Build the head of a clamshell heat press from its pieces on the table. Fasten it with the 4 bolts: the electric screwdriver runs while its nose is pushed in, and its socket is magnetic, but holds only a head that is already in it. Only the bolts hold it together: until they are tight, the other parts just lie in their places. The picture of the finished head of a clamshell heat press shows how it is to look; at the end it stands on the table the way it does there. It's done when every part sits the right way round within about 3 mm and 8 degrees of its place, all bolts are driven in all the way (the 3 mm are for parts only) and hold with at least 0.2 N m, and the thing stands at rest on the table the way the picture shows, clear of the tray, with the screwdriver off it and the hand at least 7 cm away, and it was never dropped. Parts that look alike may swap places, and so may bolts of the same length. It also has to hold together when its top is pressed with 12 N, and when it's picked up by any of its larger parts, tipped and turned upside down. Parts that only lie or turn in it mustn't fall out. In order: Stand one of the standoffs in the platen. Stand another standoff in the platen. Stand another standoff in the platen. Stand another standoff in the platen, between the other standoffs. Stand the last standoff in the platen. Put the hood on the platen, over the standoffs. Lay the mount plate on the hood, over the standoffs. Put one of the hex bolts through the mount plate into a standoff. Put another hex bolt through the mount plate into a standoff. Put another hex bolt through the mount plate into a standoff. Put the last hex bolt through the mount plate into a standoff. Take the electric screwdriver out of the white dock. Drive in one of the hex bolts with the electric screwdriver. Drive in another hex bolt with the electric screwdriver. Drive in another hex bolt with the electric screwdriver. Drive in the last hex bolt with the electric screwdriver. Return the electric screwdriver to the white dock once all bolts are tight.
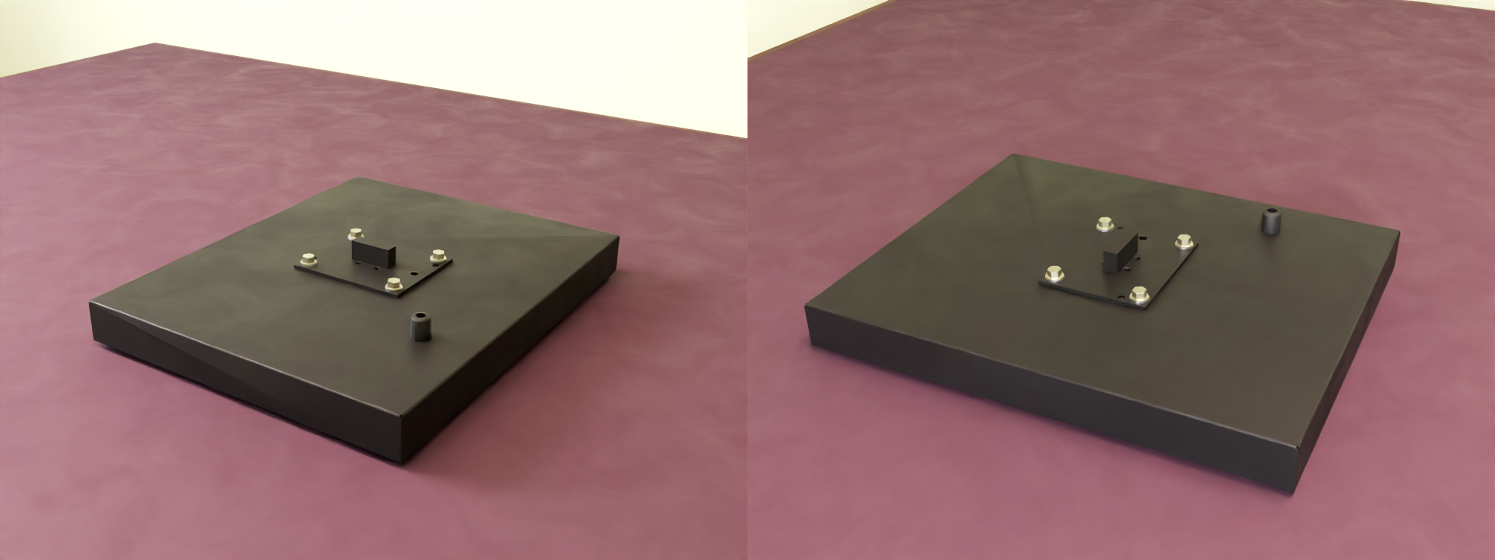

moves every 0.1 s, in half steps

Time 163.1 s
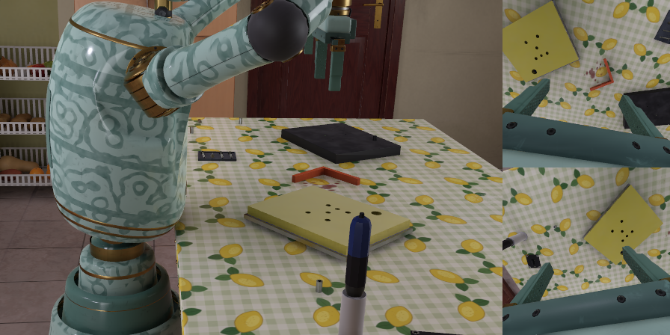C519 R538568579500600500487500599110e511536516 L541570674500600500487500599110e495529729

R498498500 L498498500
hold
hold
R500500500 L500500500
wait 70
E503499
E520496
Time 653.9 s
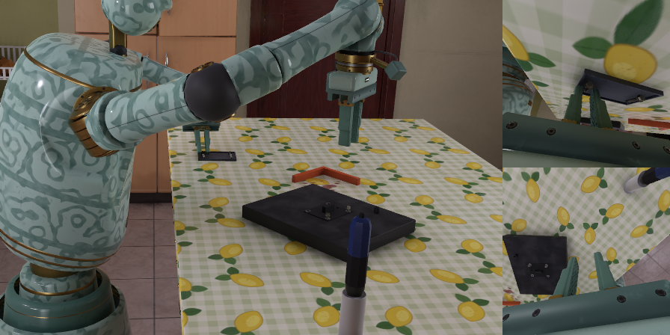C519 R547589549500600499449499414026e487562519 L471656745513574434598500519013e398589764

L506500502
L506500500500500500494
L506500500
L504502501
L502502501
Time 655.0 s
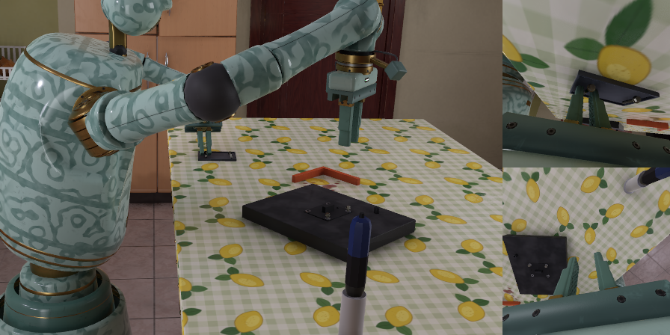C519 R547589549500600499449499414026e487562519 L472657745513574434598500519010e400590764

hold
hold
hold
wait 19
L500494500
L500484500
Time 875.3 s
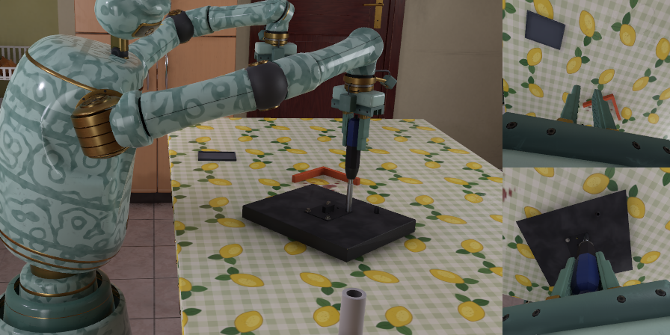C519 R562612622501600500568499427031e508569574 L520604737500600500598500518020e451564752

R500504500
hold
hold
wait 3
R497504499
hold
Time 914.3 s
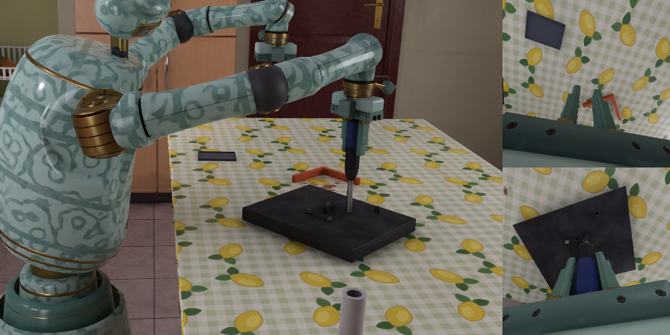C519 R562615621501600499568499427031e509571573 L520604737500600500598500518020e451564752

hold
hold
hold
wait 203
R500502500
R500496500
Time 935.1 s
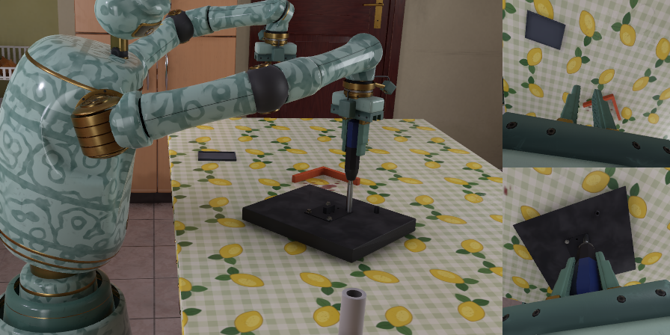C519 R562615621501600499568499427031e509570573 L520604737500600500598500518020e451564752

R500488500
R498478501
R496466500
R483456497
R465460493
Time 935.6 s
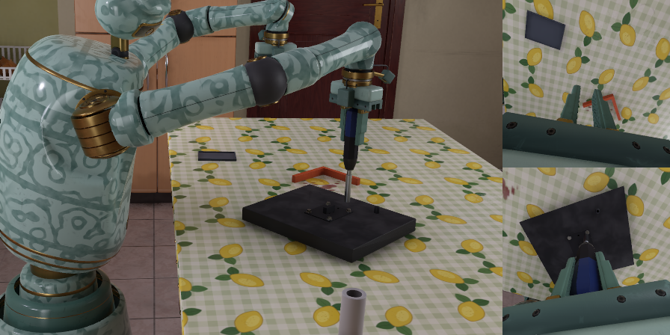C519 R560608621501600500568499427031e508567573 L520604737500600500598500518020e451564752

R441476485
R422488483
R421496481
R430498485
R444504490
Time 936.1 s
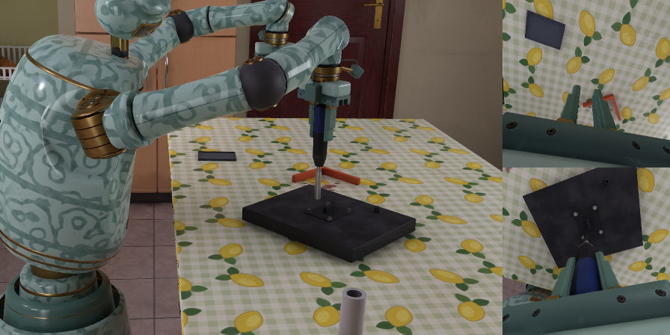C519 R541606617501600500568499427031e506565555 L520604737500600500598500518020e451564752

R460508491
R478512495
R490510498
R497506499
hold
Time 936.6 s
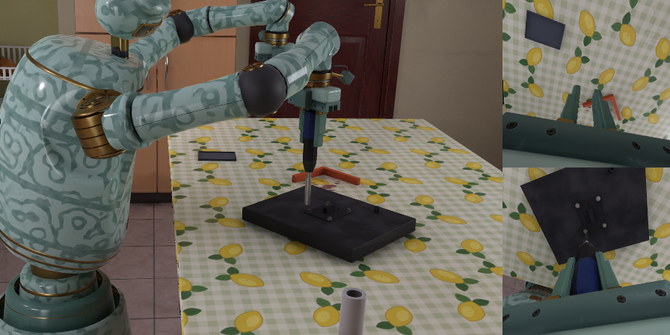C519 R537609616500600500568499427031e506567552 L520604737500600500598500518020e451564752

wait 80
R498496501
R502498504
R504500507
R504502507
R504502504
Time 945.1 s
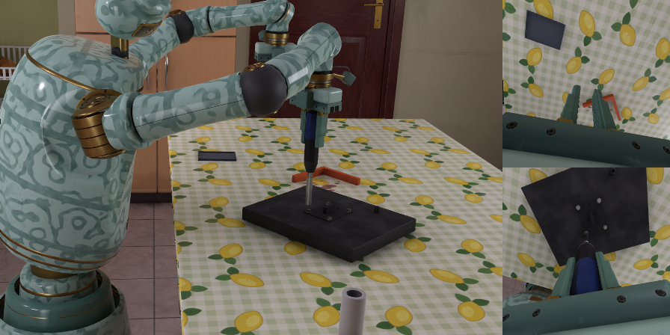C519 R538610617500600500568499427031e507567553 L520604737500600500598500518020e451564752

R504502503
R501502502
R498504501
R498504501
R497504499
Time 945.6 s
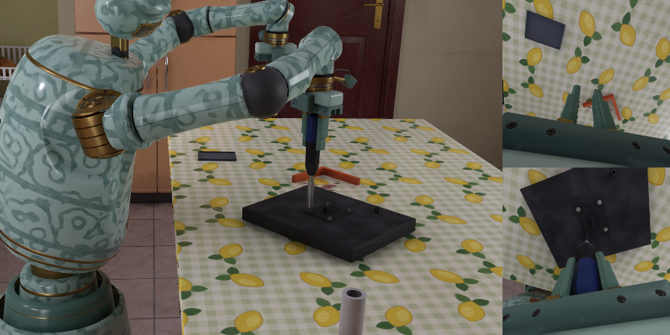C519 R539612618501600500568499427031e507568554 L520604737500600500598500518020e451564752

R497504499
R497502499
R498500501
R500500500
R499500498
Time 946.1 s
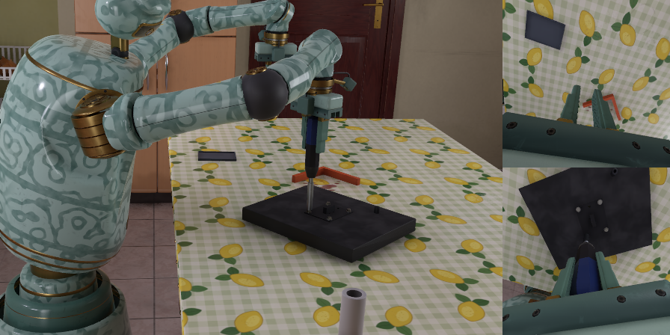C519 R539613618500600500568499427031e507569554 L520604737500600500598500518020e451564752

hold
R499502498
hold
R500502500
hold
R498502501
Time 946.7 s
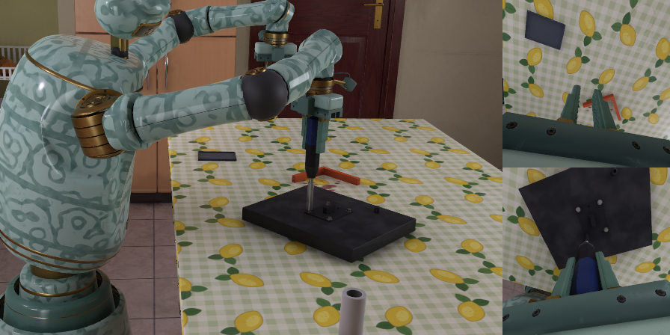C519 R539613618500600500568500427031e507569553 L520604737500600500598500518020e451564752

hold
hold
hold
R499504498
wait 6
R498504501
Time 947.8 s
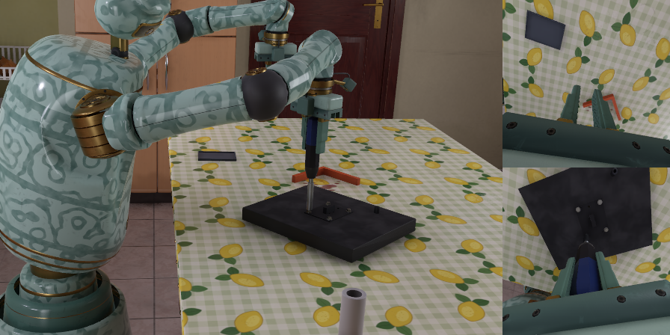C519 R539614618501600500568500427031e507569553 L520604737500600500598500518020e451564752

hold
hold
hold
R500506500
hold
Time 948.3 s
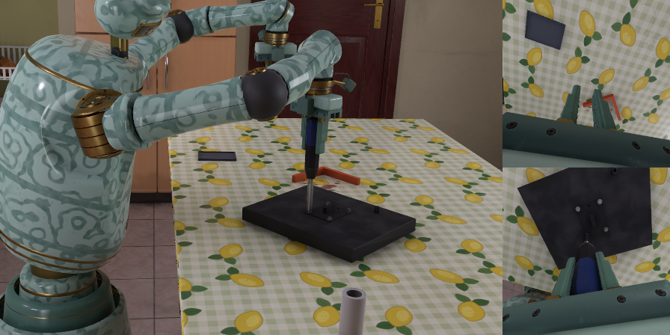C519 R539614618500600499568499427031e507569553 L520604737500600500598500518020e451564752

hold
hold
R500504500
hold
hold
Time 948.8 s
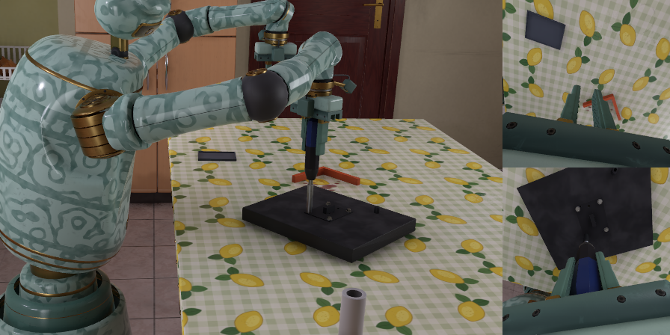C519 R539614618500600499568499427031e507570553 L520604737500600500598500518020e451564752

hold
hold
hold
R498504501
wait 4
R500504500
hold
hold
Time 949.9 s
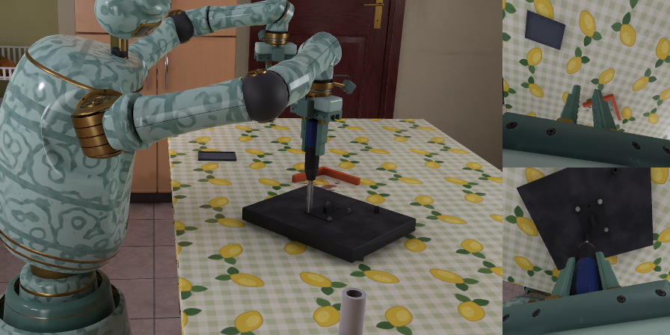C519 R539615618500600499568499427031e507570553 L520604737500600500598500518020e451564752

hold
hold
hold
hold
R500504500
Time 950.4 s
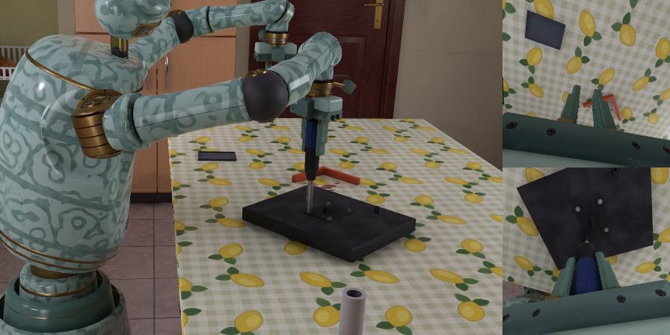C519 R539615618500600499568499427031e507570553 L520604737500600500598500518020e451564752

hold
hold
R497506499
hold
hold
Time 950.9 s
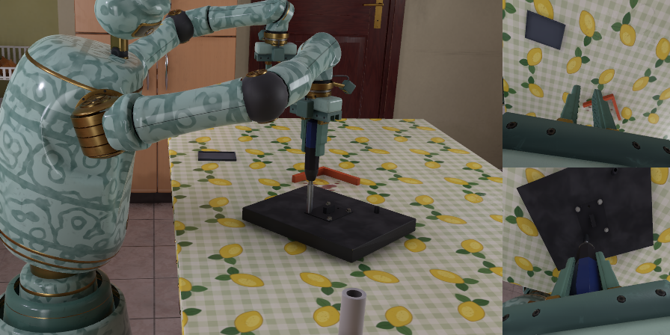C519 R539615618501600500568499427031e507570553 L520604737500600500598500518020e451564752

hold
hold
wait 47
R500504500
R500496500
R500488500
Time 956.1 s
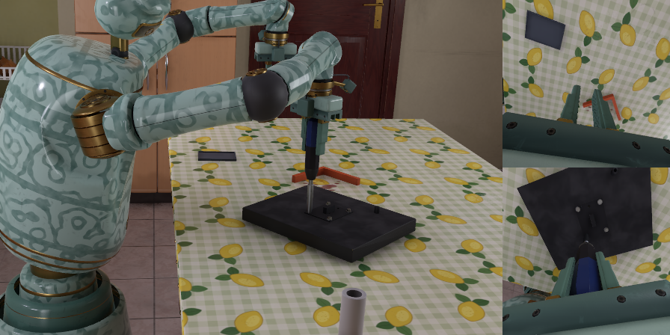C519 R539614618500600499568499427031e507570553 L520604737500600500598500518020e451564752

R498480501
R499466498
R506458490
R514462479
R526474463
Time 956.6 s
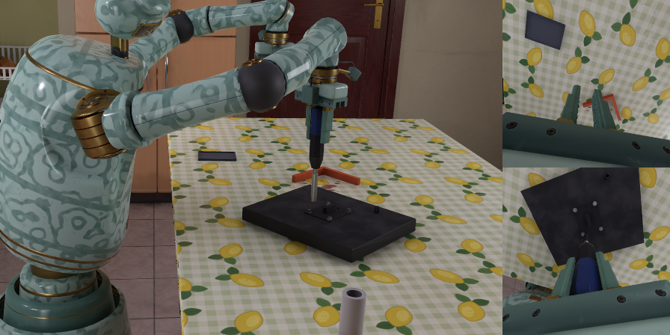C519 R542606615500600500568500427031e506565553 L520604737500600500598500518020e451564752

R534490452e497502479
R531500455
R522508469
R510508484
R500510496
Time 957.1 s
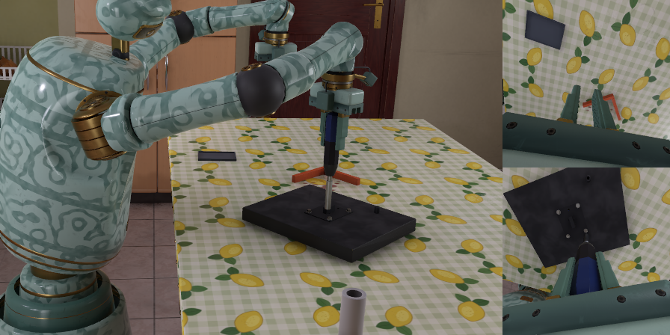C519 R548608606500600500568500427031e505566549 L520604737500600500598500518020e451565752

R499506498
hold
hold
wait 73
R498498501
R502500504
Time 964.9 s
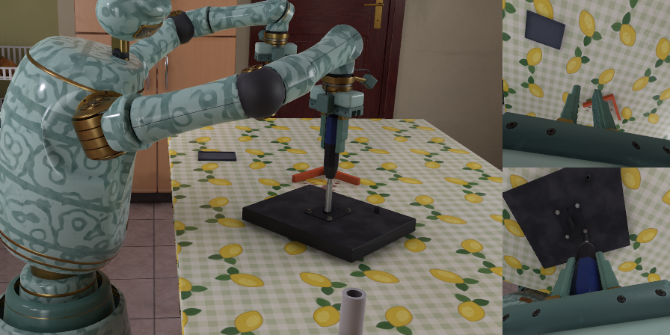C519 R548609606500600500568499427031e506567548 L520604737500600500598500518020e451565752

R504502507
R504502507
R504502504
R503502501
R500504500
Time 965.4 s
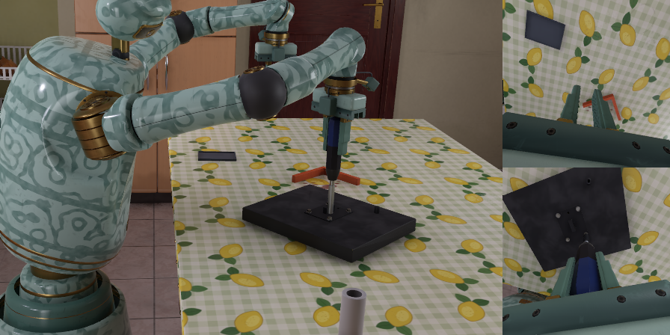C519 R550611607500600500568499427031e506568550 L520604737500600500598500518020e451565752

R498504501
R498504501
R497502499
R497502499
R499502498
